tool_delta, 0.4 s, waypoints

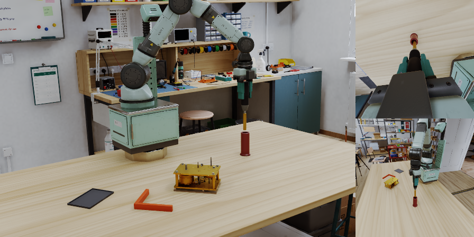R 283 351 1910, 0 100 0, -84 0 -54, 33. Camera 624, -1 23 97, 100 4 0

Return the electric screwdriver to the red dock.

R500499561500500500467
